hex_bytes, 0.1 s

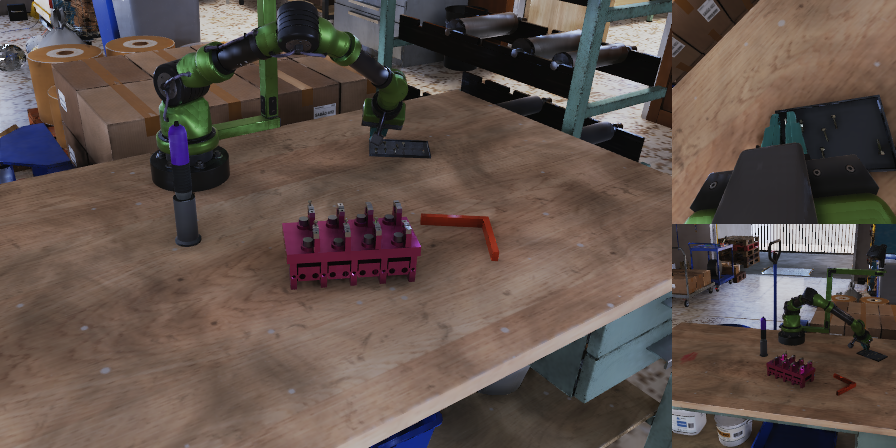R 115 600 1510, -8 76 64, 99 11 0, 10. Camera 631, 1 49 87, 100 -2 0

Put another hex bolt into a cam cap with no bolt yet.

7F2802810800800800E4D
